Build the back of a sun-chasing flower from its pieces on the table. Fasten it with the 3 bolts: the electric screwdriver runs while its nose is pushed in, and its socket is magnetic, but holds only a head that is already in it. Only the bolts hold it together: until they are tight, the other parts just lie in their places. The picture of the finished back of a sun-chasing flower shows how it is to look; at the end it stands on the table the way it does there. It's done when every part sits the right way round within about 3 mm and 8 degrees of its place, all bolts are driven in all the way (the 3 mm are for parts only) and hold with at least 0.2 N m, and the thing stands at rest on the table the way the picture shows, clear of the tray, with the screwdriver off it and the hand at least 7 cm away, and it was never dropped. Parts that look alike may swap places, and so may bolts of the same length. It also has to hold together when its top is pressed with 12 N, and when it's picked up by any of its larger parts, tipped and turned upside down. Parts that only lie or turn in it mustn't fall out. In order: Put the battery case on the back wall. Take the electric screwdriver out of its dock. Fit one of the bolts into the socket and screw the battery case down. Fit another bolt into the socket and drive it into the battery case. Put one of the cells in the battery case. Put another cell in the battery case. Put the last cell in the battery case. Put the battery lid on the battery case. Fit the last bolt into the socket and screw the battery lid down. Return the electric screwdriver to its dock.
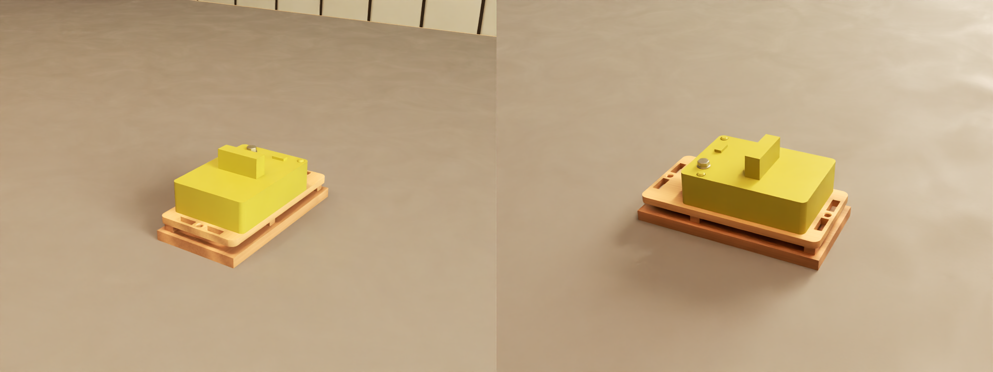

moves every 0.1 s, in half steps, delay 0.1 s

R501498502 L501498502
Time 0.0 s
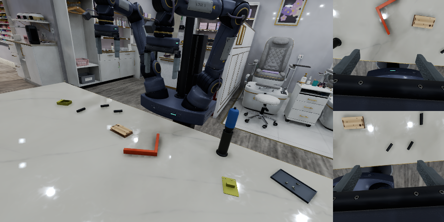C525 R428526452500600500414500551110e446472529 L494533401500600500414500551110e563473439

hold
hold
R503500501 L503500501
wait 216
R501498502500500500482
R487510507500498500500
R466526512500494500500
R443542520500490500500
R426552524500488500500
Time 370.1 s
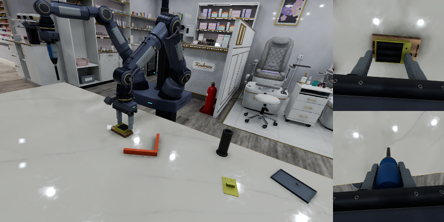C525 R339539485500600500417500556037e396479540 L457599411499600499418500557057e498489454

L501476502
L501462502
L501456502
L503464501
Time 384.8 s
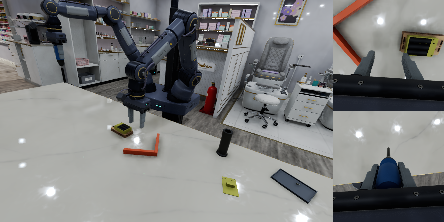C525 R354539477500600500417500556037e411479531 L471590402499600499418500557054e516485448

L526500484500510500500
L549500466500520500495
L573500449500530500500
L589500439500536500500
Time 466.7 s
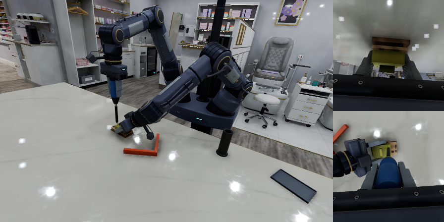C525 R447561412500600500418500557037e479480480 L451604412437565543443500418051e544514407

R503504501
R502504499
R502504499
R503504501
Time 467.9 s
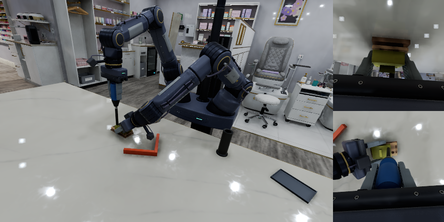C525 R447564412500600500418500557037e478480480 L451604412437565543443500418051e544514407

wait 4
R501500502
R501506502
R503512501
R503512501
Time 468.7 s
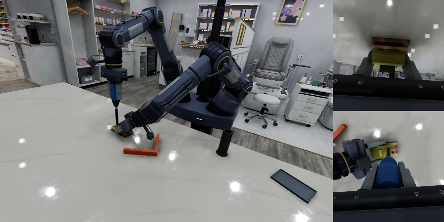C525 R447565412500600500418501557037e478481480 L451604412437565543444500417051e544514407

hold
R501508502
hold
R501510502
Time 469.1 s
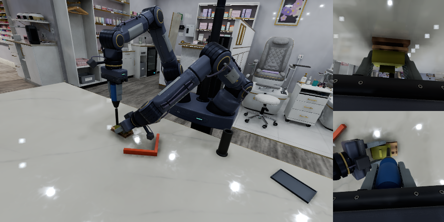C525 R447565412500600500418500557037e478481480 L451604412437565543444500417051e544514407

hold
R503510501
hold
hold
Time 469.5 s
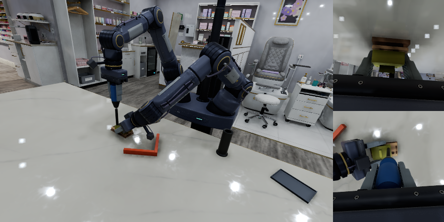C525 R447566412500600500418500557037e478481479 L451604412437565543444500417051e544514407

R501510502
hold
hold
R503510501
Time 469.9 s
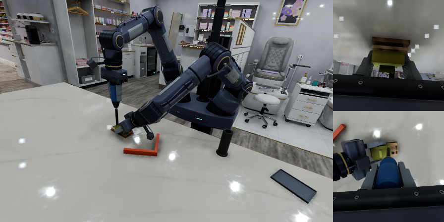C525 R447566412500600500418500557037e478481479 L451604412437565543444500417051e544514407

hold
hold
R501510502
hold
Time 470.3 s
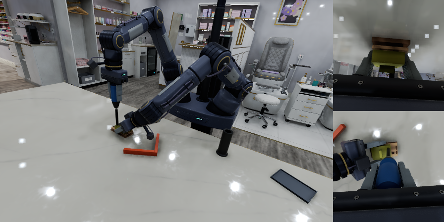C525 R447566412500600500418500557037e478481479 L451604412437565543444500417051e544514407

R501510502
hold
R503510501
hold
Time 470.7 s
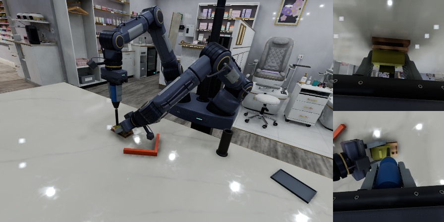C525 R447566412500600500418500557037e478481479 L451604412437565543444500417051e544514407

hold
R501510502
hold
R501510502
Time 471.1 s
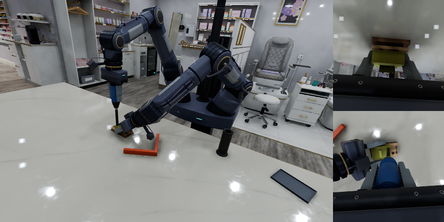C525 R447566412500600500418500557037e478481479 L451604412437565543444500417051e544514407

hold
hold
hold
hold
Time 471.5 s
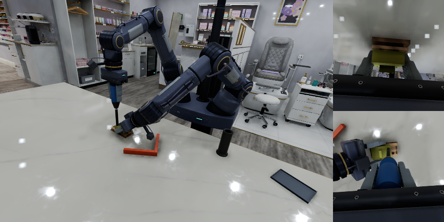C525 R447566412500600500418500557037e478481479 L451604412437565543444500417051e544514407

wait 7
Re487506500
hold
R501506502 L503498501
R501498502 L503504501
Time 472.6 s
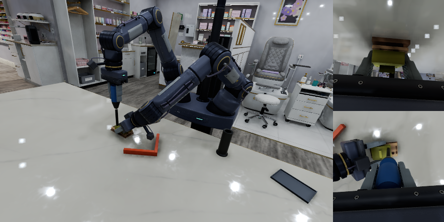C525 R447566412500600500418500557037e477481480 L451604412437565543444500417051e544514407

R501490502
R501484502 L503506501
R501480502
R503472501
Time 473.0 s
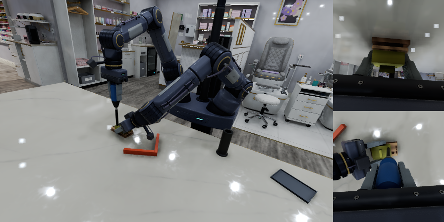C525 R447565412500600500418500557037e477481480 L451604412437565543443500418051e544514407

R503464501 L503502501
R503452501 L503498501499500498523
R503444501
R503448501 L503498501498500501500
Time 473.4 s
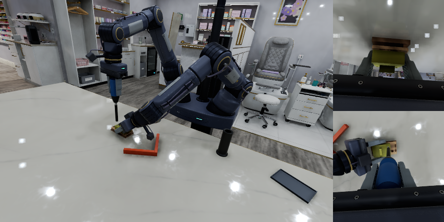C525 R447558412500600500418500557037e478480482 L451604412437565543443500418051e544514407

R502462499
hold
hold
hold
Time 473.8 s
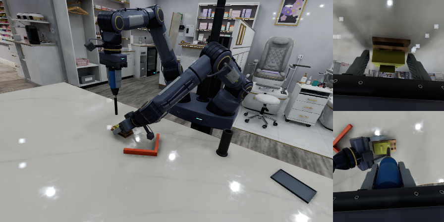C525 R447551412500600500418500557037e478479483 L452604412437565543443499418074e544514407

hold
R503496501
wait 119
L502494499
L502478499
L506456500
L527434497497502497500
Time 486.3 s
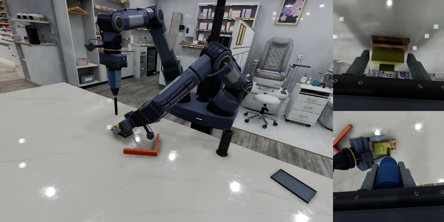C525 R447551412500600500418500557037e478479483 L452603412437565543443499418074e545513407

L551426488494502496500
L579440483489504493500
R506494500 L600456478487506492500
R522488496 L610470476486506490500
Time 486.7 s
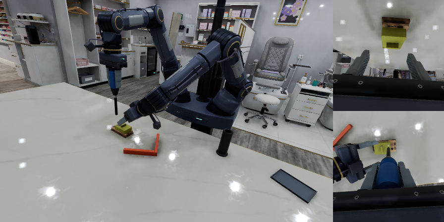C525 R447551412500600500418500557037e478479483 L461590410439568541442498418074e553500411

R544480493 L610474476488506489500
R567470487 L611476478488508489500
R585462483 L615474477485508488500
R596460479 L615476477485508488500
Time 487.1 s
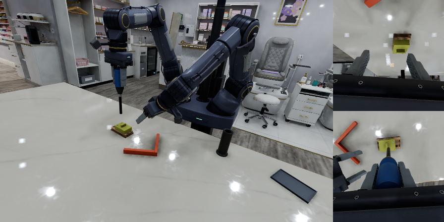C525 R454548410500600500418500557037e481478484 L483584405446576536439494421074e566488414

R599462480 L611476478487508488500
R605466478 L615478477487508488500
R603472479 L614476479487508488500
R607480477 L615476477487508488500
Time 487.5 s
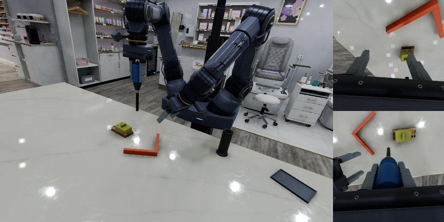C525 R474541406499600500418500557037e487476483 L505579401454583531434491425074e580480419

R607488477 L613474477487508488500
R607494477 L612476475487508488500
R605496478 L612476475487508488500
R607494477 L615476477489508487500
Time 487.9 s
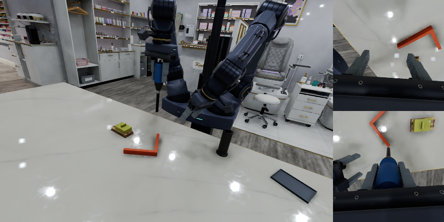C525 R496539401499600500418500557037e494475479 L528574396462589525430490430074e594474426

R605494478 L613478477489508487500
R605494478 L612480475487508488500
R605496480 L614484475487508488500
R605496480 L615486477489510487500
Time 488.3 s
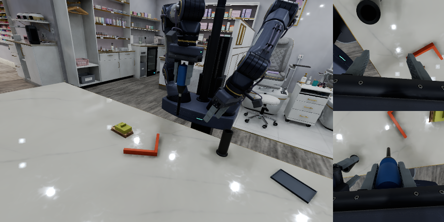C525 R517538396499600500418500557037e503477473 L551570391470593519425490434074e607472433

R605496480 L615488477488510485500
R605496478 L617490476488510485500
R603496479 L615492477489508487500
R603496481 L614496475489508487500
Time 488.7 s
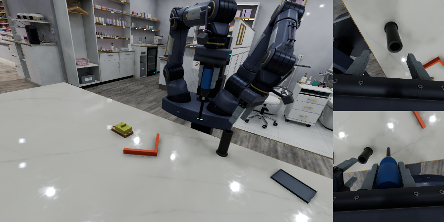C525 R539538391499600500418500557037e514480465 L574567386479597513420491440074e617471439

R600498482 L612498475488508485500
R591510483 L612498475490508484500
R580526487 L617496476490508484500
R546550492 L614498475491508486500
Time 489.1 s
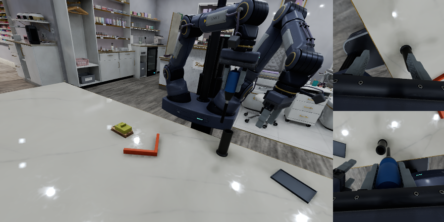C525 R560538386499600500418500557037e527488457 L598567380489599507417495445074e622472443

R513566500 L603498479491508486500
R494576502 L583498483492508488500
R495574504 L560498490493506492500
R497574503 L534498494
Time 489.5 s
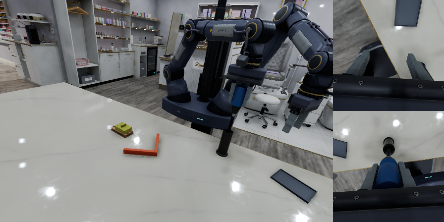C525 R566552385500600500418500557037e530491455 L619567375498600501413499450074e623472445

R499572503
R499562503
R499548503
R499524503
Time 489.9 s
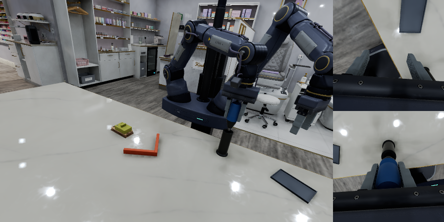C525 R565567385500600500418500557037e530492454 L623567374499600500413499451074e623472444

hold
hold
R499496504
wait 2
R499496503
hold
R499500503
R497506503
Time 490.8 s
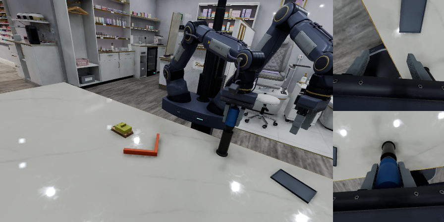C525 R565570385500600500418500557037e530493453 L623567374499600500413499451074e623472445

R497508503
R499508503
R499508503
R499510503
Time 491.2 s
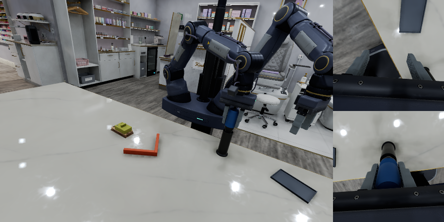C525 R565572385500600500418500557037e530493453 L623567374499600500413499451074e623472444

R499496503
hold
hold
hold
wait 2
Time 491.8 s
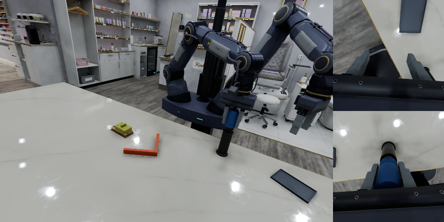C525 R565572385500600500418500557037e530493453 L623567374499600500413499451074e623472444

hold
hold
R499498503500500500529
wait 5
R499500503
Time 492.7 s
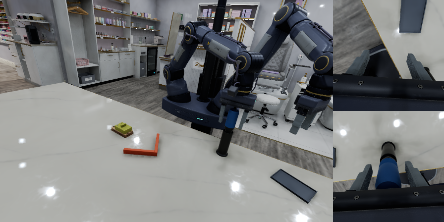C525 R565572385500600500418500557066e530493453 L623567374499600500413499451074e623472444

hold
R499496503
R499480503
R499462503
R499440503
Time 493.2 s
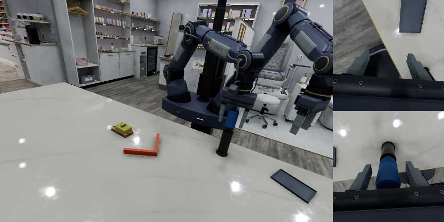C525 R565570385500600500418500557066e530493453 L623567374499600500413499451074e623472444

R499422504
R499412504
R499414504
R501432502
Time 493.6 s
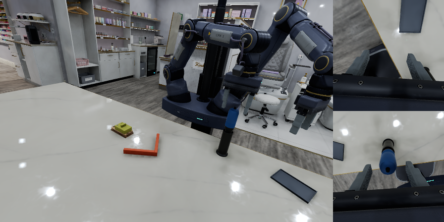C525 R565554385500600500418500557066e529491455 L623567374499600500413499451074e623472444

R501448502
R499474503
hold
hold
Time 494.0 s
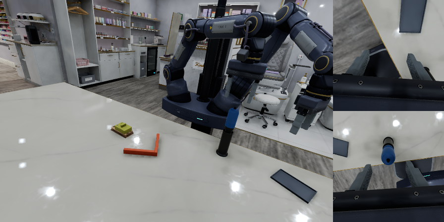C525 R565546385500600500418500557066e530490456 L623567374499600500413499451074e623472444

hold
hold
hold
hold
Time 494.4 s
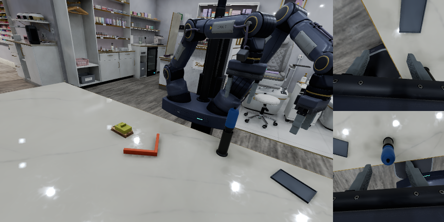C525 R565546385500600500418500557066e530491456 L623567374499600500413499451074e623472444

hold
hold
hold
hold
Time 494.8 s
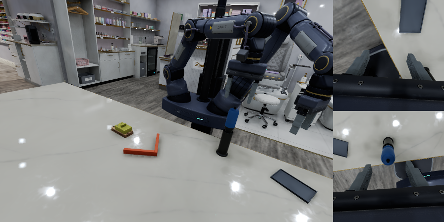C525 R565546385500600500418500557066e530491456 L623567374499600500413499451074e623472444

done
